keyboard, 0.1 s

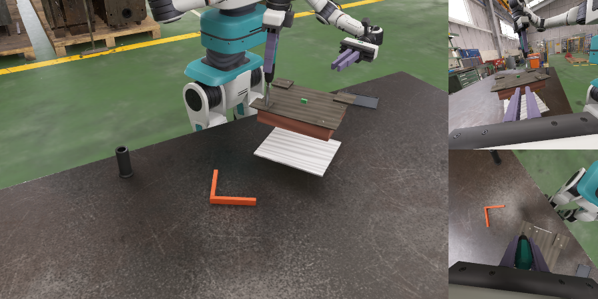R 127 474 1050, -7 100 2, 30 0 95, 27. L 392 580 1276, -69 14 -71, -72 0 69, 13. Base. Camera 802, 0 59 81, 100 0 0

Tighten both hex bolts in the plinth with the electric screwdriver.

R> f1 x27
